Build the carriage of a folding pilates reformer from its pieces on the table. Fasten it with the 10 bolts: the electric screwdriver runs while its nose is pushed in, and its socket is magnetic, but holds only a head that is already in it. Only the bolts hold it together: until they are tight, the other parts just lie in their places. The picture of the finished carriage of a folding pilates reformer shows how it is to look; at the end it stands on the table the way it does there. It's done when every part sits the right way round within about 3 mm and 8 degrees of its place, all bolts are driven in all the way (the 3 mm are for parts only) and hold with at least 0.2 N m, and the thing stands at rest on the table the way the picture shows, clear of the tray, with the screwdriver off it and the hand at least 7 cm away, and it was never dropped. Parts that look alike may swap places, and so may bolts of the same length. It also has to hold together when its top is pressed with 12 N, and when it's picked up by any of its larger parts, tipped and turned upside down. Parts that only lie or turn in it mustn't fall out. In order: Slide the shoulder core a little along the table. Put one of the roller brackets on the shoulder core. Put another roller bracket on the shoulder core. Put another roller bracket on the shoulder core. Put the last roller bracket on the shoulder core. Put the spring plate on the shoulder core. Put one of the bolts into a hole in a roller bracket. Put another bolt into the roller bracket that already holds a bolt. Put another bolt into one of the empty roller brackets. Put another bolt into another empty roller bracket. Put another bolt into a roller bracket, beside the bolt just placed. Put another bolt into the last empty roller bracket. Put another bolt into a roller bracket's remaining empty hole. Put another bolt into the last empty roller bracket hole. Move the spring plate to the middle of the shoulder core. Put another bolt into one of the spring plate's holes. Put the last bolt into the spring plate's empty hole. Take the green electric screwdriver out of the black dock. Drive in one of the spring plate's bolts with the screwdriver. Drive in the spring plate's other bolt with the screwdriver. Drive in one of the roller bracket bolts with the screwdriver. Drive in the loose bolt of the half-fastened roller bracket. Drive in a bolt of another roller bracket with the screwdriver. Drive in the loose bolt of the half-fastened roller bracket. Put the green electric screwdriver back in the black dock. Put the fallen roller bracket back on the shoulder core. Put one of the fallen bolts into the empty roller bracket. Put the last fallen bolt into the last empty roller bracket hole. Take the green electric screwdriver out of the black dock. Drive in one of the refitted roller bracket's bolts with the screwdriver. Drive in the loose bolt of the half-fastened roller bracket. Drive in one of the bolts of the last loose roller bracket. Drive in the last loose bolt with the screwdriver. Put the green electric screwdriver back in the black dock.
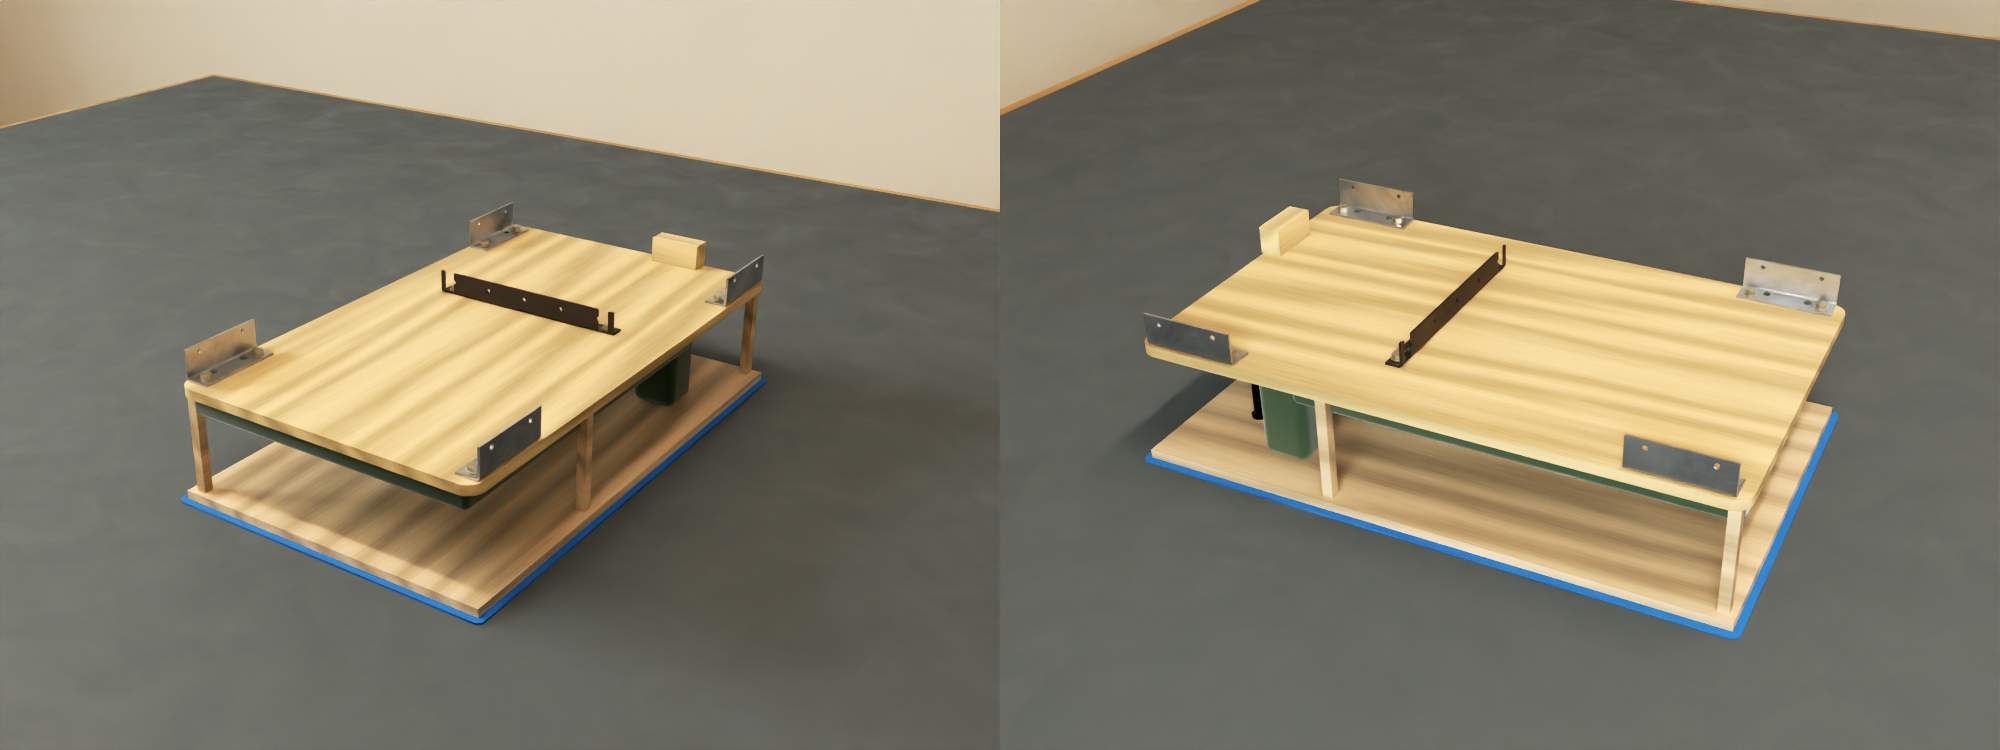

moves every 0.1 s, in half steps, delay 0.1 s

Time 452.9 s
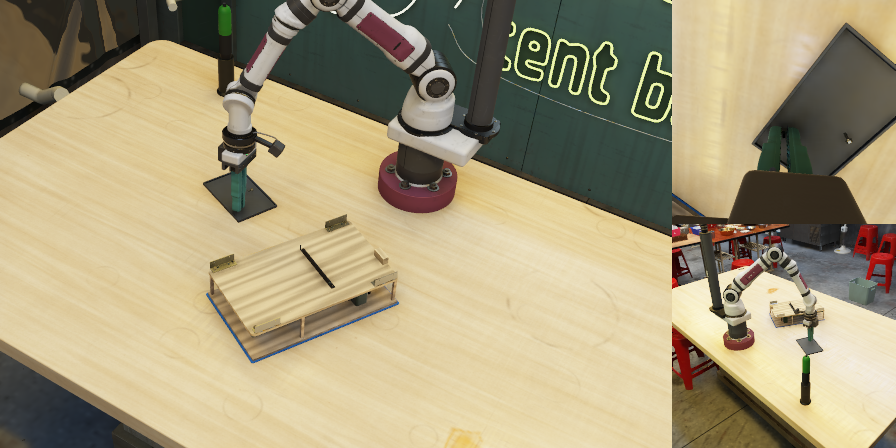C541 R467818630498599489542511590006

R500490500502508501500
R502492501503522497500
R504496501506538496500
R508498503508552494500
R510500501508560494500
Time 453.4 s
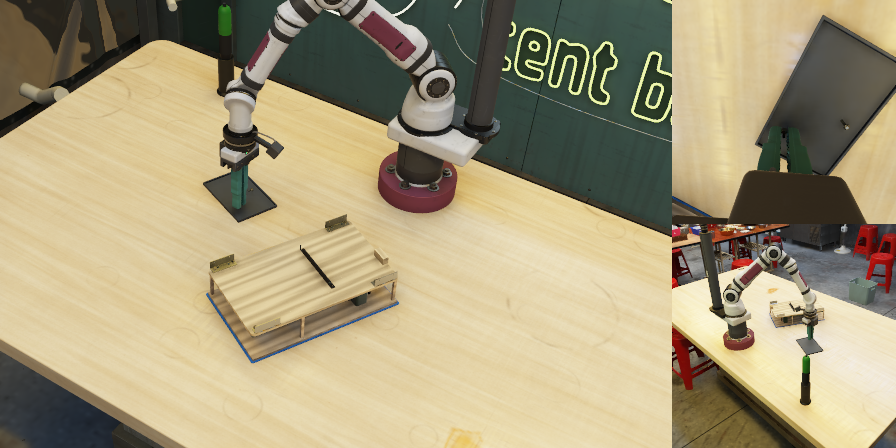C541 R468816630498600493560507580006

R508500501508558494500
R506502502508552496500
R504504501507540498500
R503504499504526499500
R502504501503514499500
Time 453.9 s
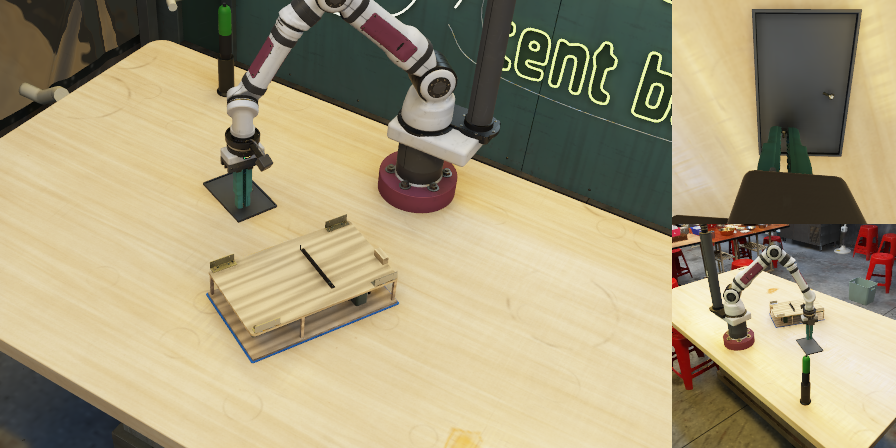C541 R470817630499600501588500547006

R500506500
R500508500
hold
R500504500
R500502500500500500515
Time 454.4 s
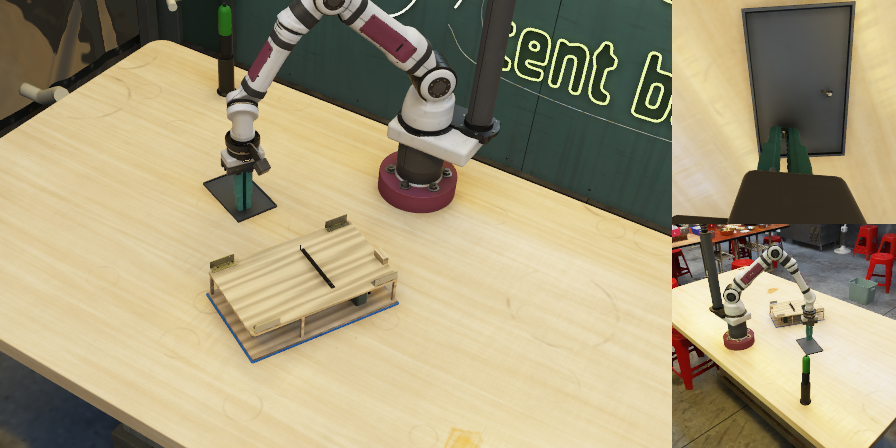C541 R470818629500600501590500543006

R500502500500500500506
hold
hold
hold
hold
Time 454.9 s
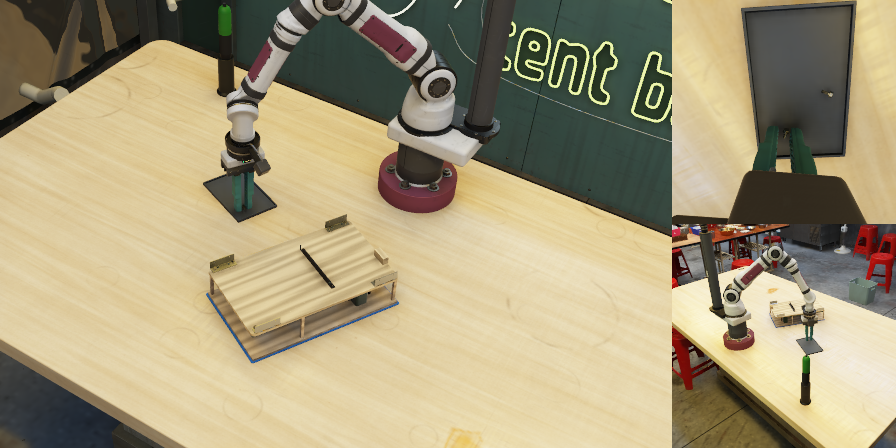C541 R470818629500600501590500543012

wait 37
R500498500
R500494500
R500492500
R499490502
R499484502
R499480502500498500500
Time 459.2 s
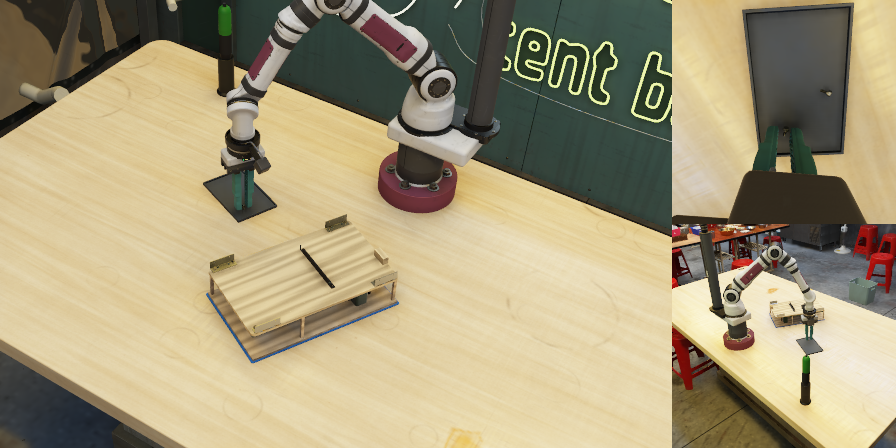C541 R470817630500600501590500543012

R501480509500484500500
R502480518499464502500
R505486523499448502500
R505492523502440501500
R504496525502438501500
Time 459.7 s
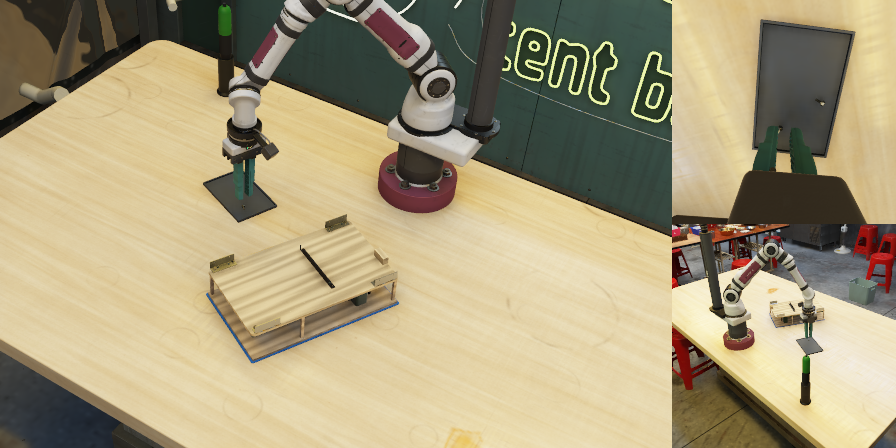C541 R470812633498600500578501562012

R504498525502436501500
R505500523501436503500
R505500523503436503500
R507502524503436503500
R507502524504436501500
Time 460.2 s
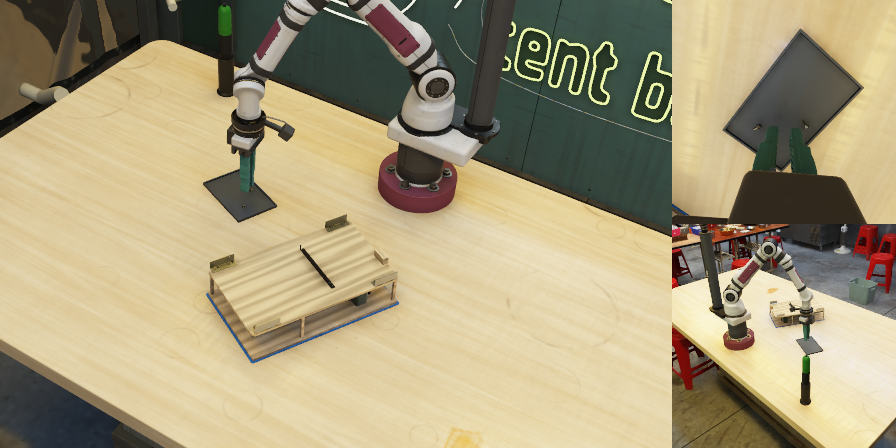C541 R471811640496600500532501595012

R507506522502440501500
R507510522502446501500
R505518515502462501500
R504522508502480501500
R501520503
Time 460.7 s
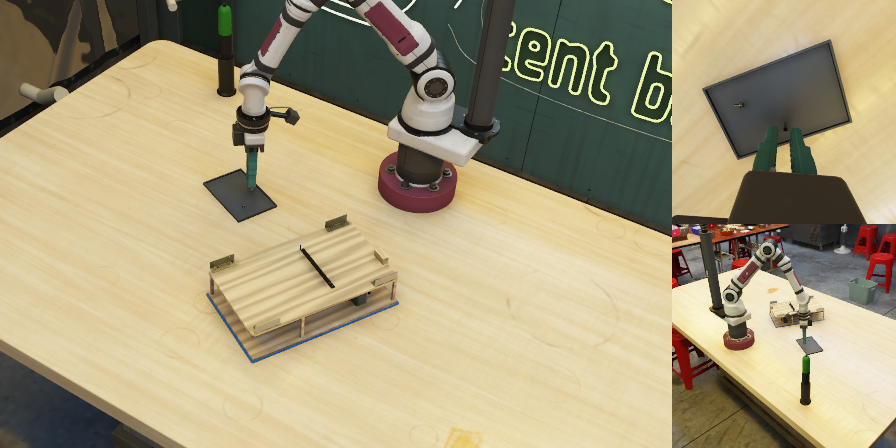C541 R472814646495600499483500599012

R500516500
hold
R500502500
hold
hold
hold
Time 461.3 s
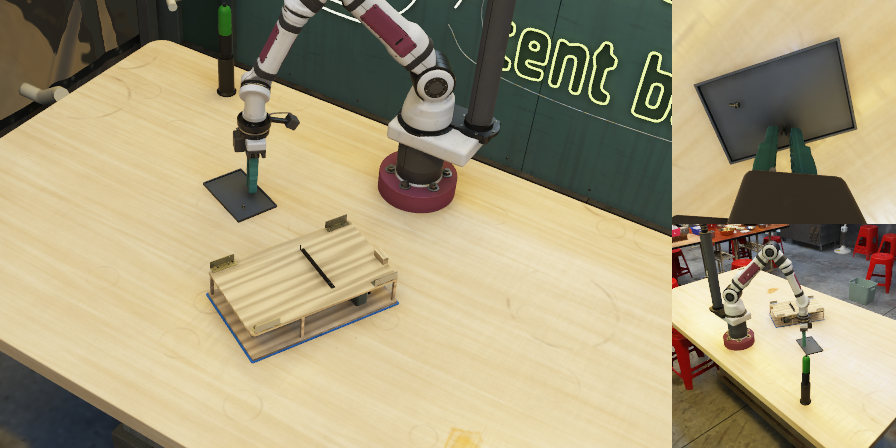C541 R472817646495600500480499598012

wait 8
R500504500500498500500
R500506500500496500500
R500506500
R500506500
hold
R500504500
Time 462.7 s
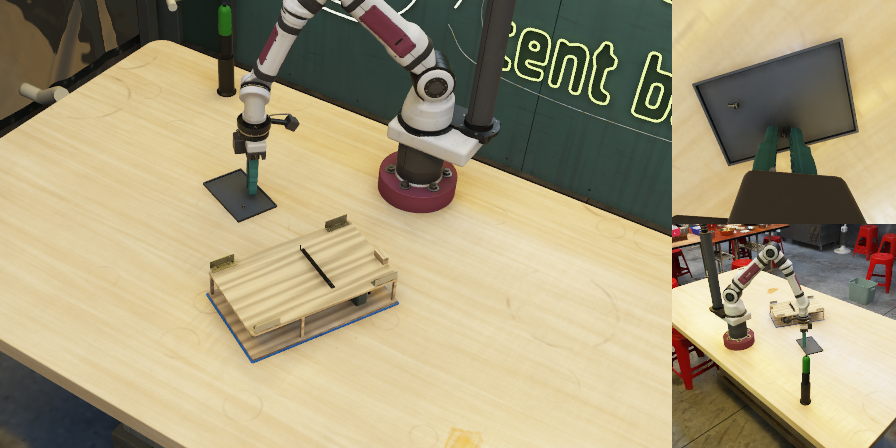C541 R472818646495600500479499598012

R502502501500500500488
hold
R500500500
hold
hold
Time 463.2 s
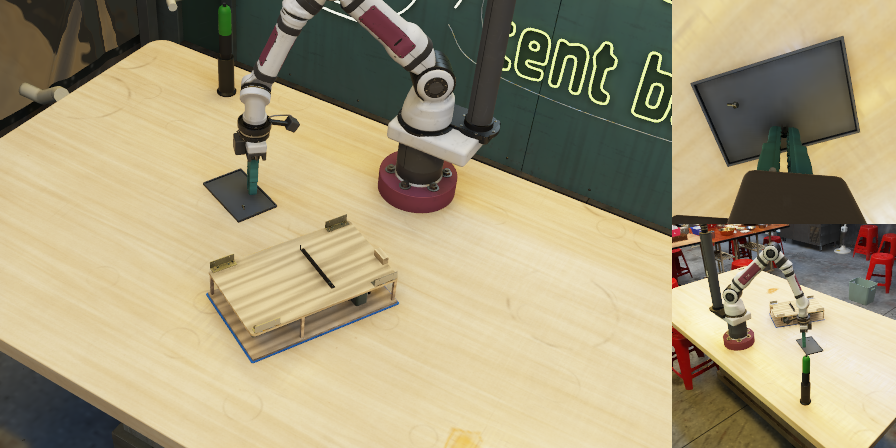C541 R472819646495600500479499598006

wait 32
R500498500
R500496500
R500494500
R501490498499496502500
R502488494499490502500
R504490489500476500500
